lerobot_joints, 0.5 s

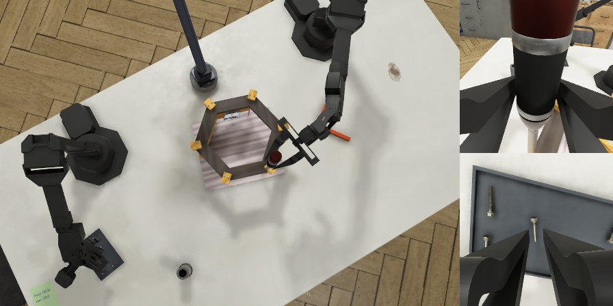R joints -25 7 121 0 53 38, 360 -612 34, 0 1 -100, 90 44 0, 12. L joints 40 15 74 65 46 108, 422 -3 348, 13 -95 -29, -99 -13 0, 30. Camera 515 -192 1414, -16 10 -98, 50 87 0
{"right_j1.pos": -25.5, "right_j2.pos": 6.6, "right_j3.pos": 120.7, "right_j4.pos": 0.4, "right_j5.pos": 52.9, "right_j6.pos": 38.2, "right_grip.pos": 18, "left_j1.pos": 39.7, "left_j2.pos": 15.4, "left_j3.pos": 73.6, "left_j4.pos": 65.3, "left_j5.pos": 45.7, "left_j6.pos": 108.5, "left_grip.pos": 45}

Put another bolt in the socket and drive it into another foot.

{"right_j1.pos": -25.8, "right_j2.pos": 7.7, "right_j3.pos": 120.7, "right_j4.pos": 0.4, "right_j5.pos": 51.8, "right_j6.pos": 37.7, "right_grip.pos": 18, "left_j1.pos": 39.6, "left_j2.pos": 15.0, "left_j3.pos": 74.5, "left_j4.pos": 65.8, "left_j5.pos": 45.7, "left_j6.pos": 107.5, "left_grip.pos": 38}
